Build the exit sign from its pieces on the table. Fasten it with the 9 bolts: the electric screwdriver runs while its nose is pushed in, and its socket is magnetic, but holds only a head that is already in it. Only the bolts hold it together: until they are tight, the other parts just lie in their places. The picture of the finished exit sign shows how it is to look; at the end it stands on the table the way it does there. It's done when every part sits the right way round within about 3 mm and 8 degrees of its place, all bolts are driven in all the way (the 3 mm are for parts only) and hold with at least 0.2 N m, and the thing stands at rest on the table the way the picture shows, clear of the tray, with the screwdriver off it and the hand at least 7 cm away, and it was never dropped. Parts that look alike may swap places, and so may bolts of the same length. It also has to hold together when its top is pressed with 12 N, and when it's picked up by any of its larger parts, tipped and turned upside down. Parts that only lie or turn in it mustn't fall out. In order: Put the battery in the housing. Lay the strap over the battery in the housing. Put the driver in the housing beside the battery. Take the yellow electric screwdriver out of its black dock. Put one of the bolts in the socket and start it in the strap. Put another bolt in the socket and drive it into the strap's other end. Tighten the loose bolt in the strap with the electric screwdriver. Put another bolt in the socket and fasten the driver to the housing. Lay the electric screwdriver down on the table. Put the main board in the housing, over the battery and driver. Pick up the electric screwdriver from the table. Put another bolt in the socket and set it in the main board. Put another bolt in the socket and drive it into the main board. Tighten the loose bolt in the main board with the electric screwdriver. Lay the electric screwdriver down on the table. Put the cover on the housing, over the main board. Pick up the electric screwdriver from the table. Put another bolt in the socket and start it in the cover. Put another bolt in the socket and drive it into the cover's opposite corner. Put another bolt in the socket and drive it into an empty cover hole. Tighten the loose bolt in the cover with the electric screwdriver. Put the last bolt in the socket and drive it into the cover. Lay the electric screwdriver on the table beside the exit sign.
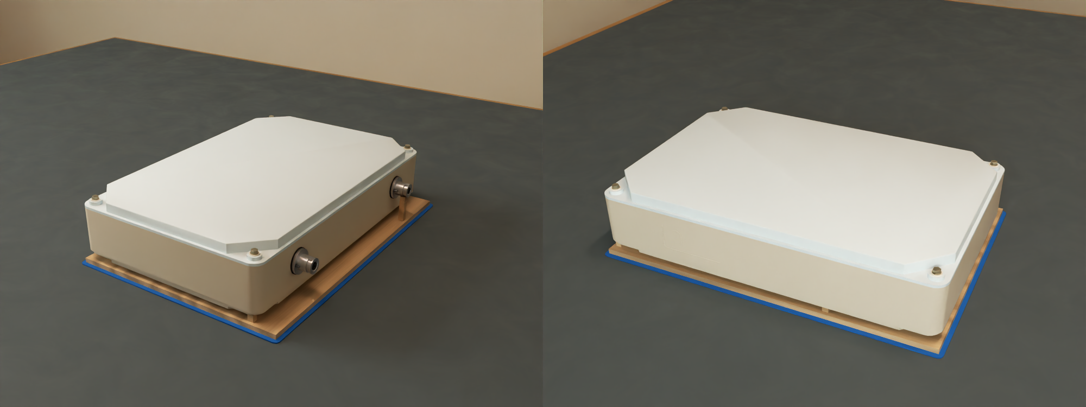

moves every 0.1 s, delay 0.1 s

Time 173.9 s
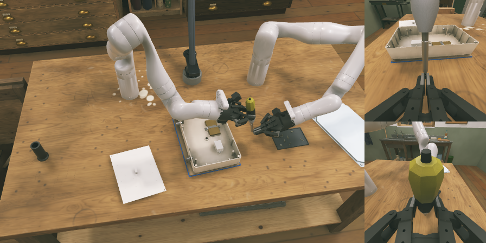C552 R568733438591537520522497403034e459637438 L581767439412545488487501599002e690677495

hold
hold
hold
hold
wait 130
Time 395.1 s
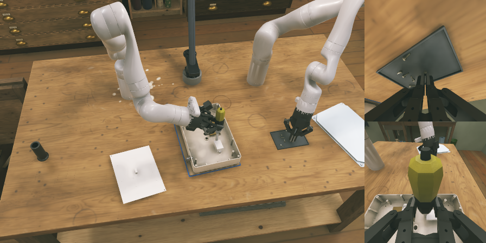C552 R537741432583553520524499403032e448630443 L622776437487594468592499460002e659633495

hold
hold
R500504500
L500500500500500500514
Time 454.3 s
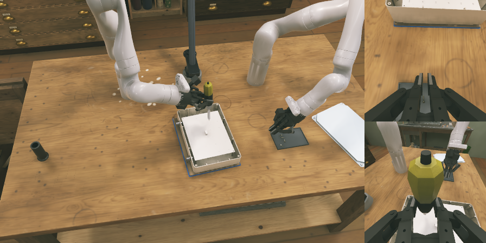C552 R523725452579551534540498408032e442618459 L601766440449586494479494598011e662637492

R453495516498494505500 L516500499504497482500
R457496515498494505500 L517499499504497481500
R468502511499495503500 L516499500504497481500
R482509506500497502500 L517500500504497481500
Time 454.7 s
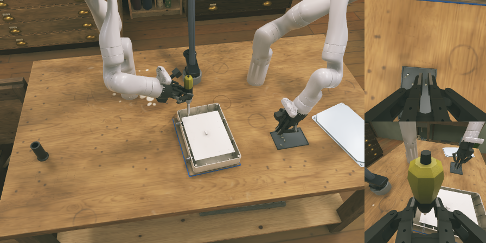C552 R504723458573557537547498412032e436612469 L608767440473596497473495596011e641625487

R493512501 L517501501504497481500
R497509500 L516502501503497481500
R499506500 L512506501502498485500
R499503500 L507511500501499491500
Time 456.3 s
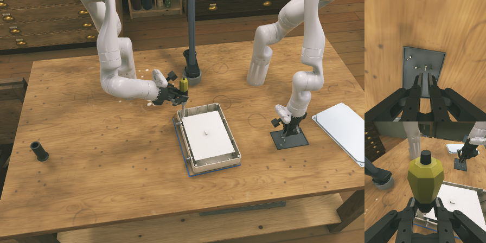C552 R501728459571558539548499412032e435614465 L617770440504600502467499594011e615621479

hold
hold
hold
hold
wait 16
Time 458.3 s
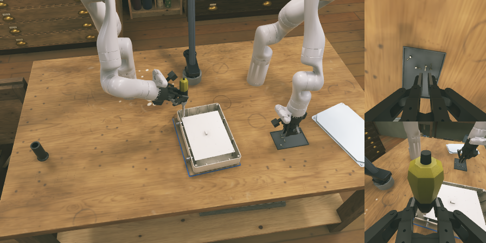C552 R501728459571558539548499412032e435614465 L617770440504600502467499594011e615621479

hold
R499500500 L495503499500500501500
R499502500 L488509497499500502500
R498504500 L486513496499500503500
R499503500 L490512497
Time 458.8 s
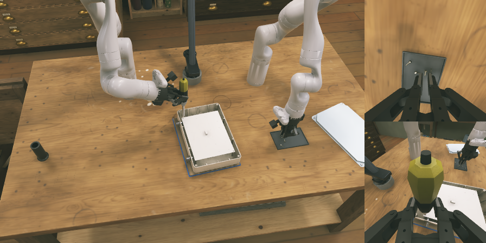C552 R501729459571558539548499412032e435614465 L613773439502600501467499594011e615622477

R499502500 L496508497
L500505498
R500500500 L502503498
L501503499
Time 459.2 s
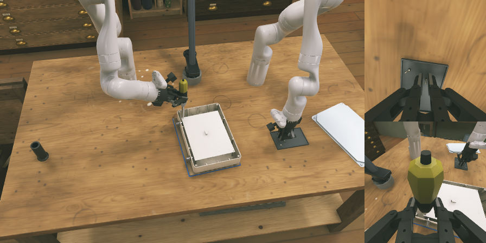C552 R500730459571558539548499412032e435615464 L612776438501600501467499594011e615624474

L500503500
hold
hold
L499503501500500501489
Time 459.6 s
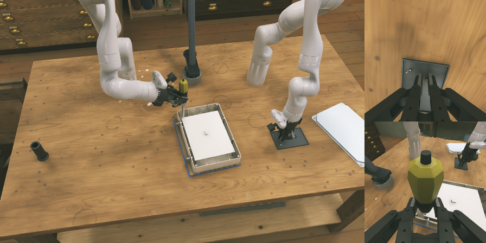C552 R500730459571558539548499412032e435615464 L612776438501600501467499594011e615625473

hold
L499502501500500500500
L500503501
hold
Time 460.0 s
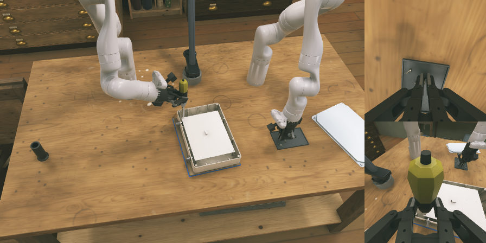C552 R500730459571558539548499412032e435615464 L612776438501600501467499594005e616625473

hold
hold
hold
hold
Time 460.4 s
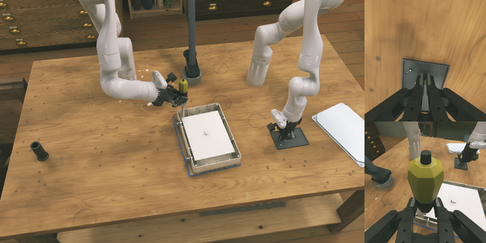C552 R500730459571558539548499412032e435615464 L612776438501600501467500594004e615624473

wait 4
L501502501
R499499499 L503499501
R499500499 L507495501
L512498503
R500501500 L516498501
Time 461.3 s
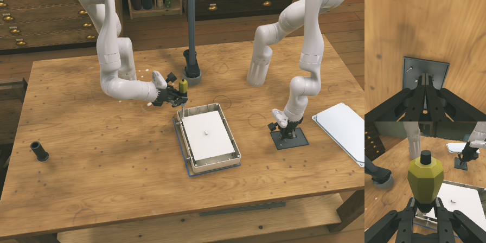C552 R500730459571558539548499412032e435615464 L613775438501600501467499594000e616624474

R500499500 L496501501
hold
L491501500
hold
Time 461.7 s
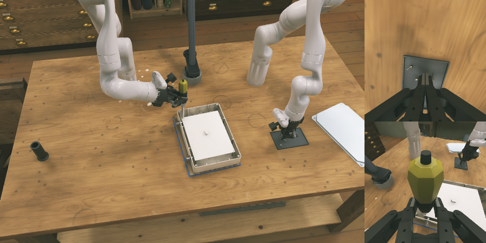C552 R500730459571558539548499412032e435615463 L613775438500600501467499595000e617624475

hold
L500500500
hold
R500498501
hold
R500500500
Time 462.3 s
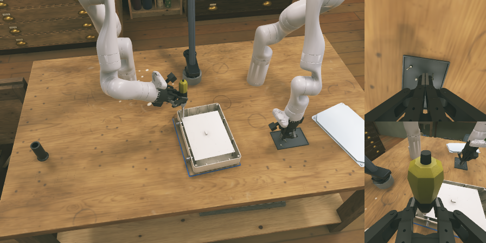C552 R500730459571558539548499412032e435615463 L613775438501600501467499594000e617624474

R500502500
R500503500
hold
R499500500
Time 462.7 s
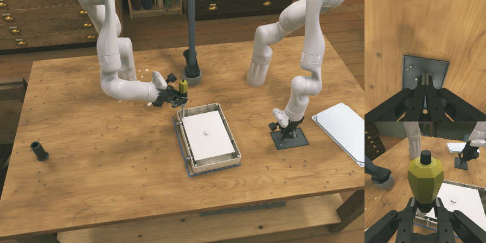C552 R500731459571558539548499412032e435615463 L613775438501600501467499594000e617624474

hold
hold
hold
hold
hold
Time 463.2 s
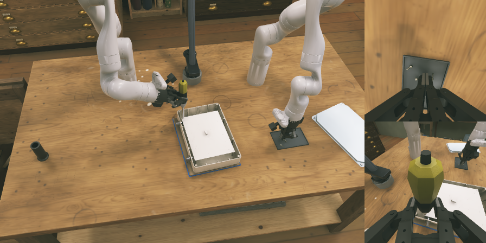C552 R500731459571558539548499412032e435615463 L613775438501600501467499594000e617624474

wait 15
R500500500 L500500500500500500516
R501503501
R501504501 L501497500
R500502501 L502491500
L509487501500500499500
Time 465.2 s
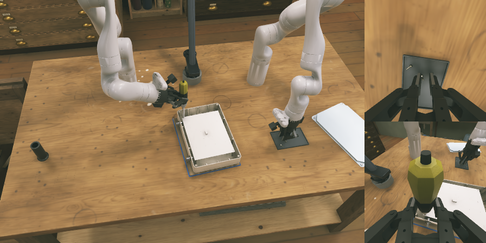C552 R501732459572558539548499412032e435616461 L614774438501600501467499594016e617624475

L521488504501500499500
L530492506501500499500
L531494505501500498500
L523498504
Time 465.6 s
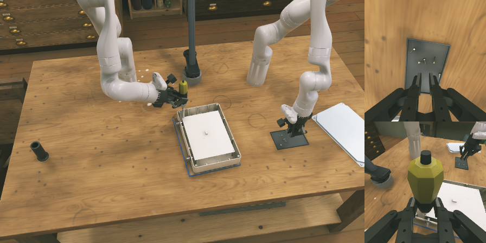C552 R500732459572558539548499412032e435616461 L623770440502600502467499594016e620621480

L513504502
L505508501
hold
hold
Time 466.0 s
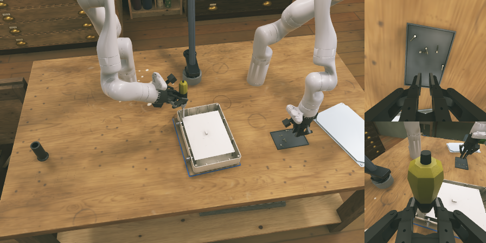C552 R500732459572558539548499412032e435616461 L628771440503600502467499594016e623622480

hold
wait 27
L500500500500500500494
R500499500 L499497500500497500500
R500497499 L498493500500492500500
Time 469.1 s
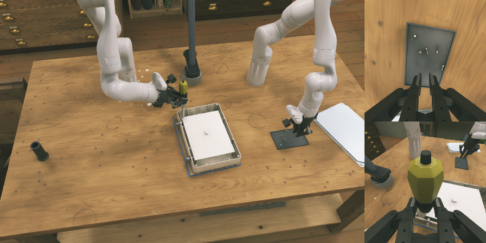C552 R500732459572558539548499412032e435616461 L628771440503600502467499594016e623622480

R500498499 L497492500500486500504
R500500499 L496495500500483500500
R500501499 L496499500500481500500
L497499500500480500500
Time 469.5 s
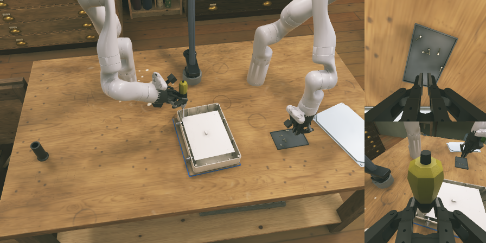C552 R500732459571558539548499412032e435616462 L627769441503600503451499587009e620621481

L496500501500481500500
L495500501500481500500
L495500501500481500500
L496500500500481500500
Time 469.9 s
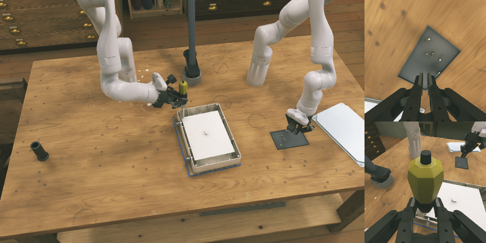C552 R500732459571558539548500412032e435616461 L626769441502600504428499569009e617620480

L497500500500481500500
L497500501500481500500
L496499501500481500500
L496499500500481500500
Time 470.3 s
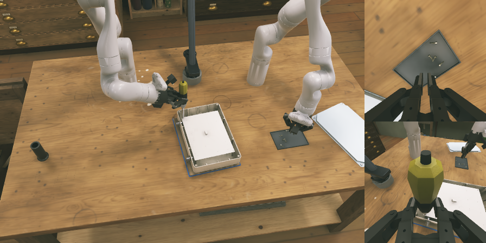C552 R500732459571558539548500412032e435616461 L624769442501600504411499546009e613620479

L497499499500481500500
L497499500500481500500
L496500500500481500500
L496500500500481500500
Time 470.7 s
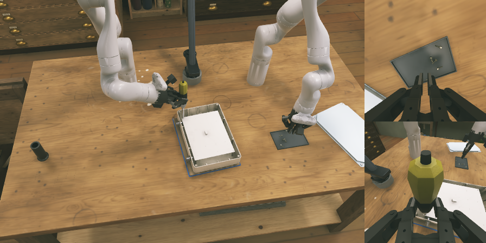C552 R500732459571558539548500412032e435616461 L623768442499600504402498519009e610620479

L496500500500480500500
L496499501500480500500
L496499500500481499500
L496499500501481499500
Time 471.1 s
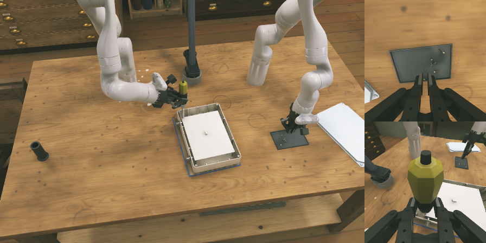C552 R500732459571558539548499412032e435616461 L621768443498600504401498489009e607620478

L496500501501481500500
L497500501500481500500
L496500501500481500500
L496499500500481500500
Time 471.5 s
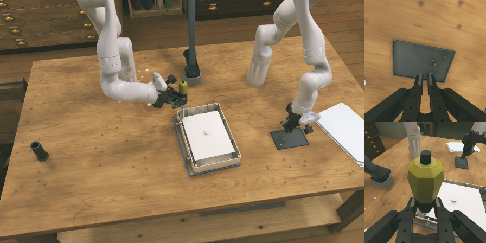C552 R500732459571558539548499412032e435616461 L620768443497600504408499462009e603620478

L496499500500481500500
L495500500500481500500
L496500501500481500500
L496500501500481500500
